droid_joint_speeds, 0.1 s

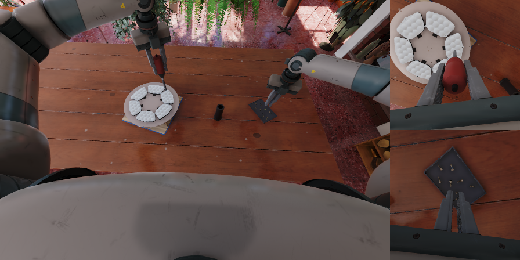R joints 73 55 -92 97 -102 76 59, 592 -375 88, 0 0 -100, -28 -96 0, 9. L joints 86 36 -83 98 -93 95 -88, 625 182 260, 0 0 -100, 49 -87 0, 37. Torso joints 763. Base. Camera 118 2 706, 43 2 -90, 5 -100 0

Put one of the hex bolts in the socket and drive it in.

[0.02, -0.05, -0.04, -0.10, 0.03, -0.03, -1.28, 0.97, 0.00, 0.00, 0.00, 0.00, 0.00, 0.00, 0.00, 1.00, -0.001, 0.000, 0.000, 0.00]
